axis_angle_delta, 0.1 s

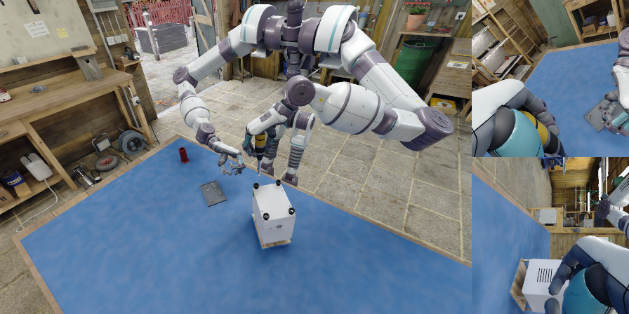R 536 5 134, 63 55 -55, -57 81 16, 0, tips 24 45 133, 27 72 135, 9 55 93. L 535 145 342, 0 0 -100, -76 65 0, 27, tips 22 -32 153, 33 -78 154, 9 -81 154. Base. Camera 1087 480 843, -60 -49 -64, -60 80 -5

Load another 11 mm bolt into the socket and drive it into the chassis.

right position: 1.3 -1.9 -1.1; rotation: -0.58 0.79 -0.21 9.7; gripper: 0.1; thumb: 0.0 0.0 -0.1; middle: 0.0 0.1 0.0
left position: 1.0 3.5 0.4; gripper: 1.1; thumb: 0.3 -3.1 -1.0; index: -0.2 1.4 -0.5; middle: -0.1 1.6 -0.7
base: 0.0 0.0 0.0
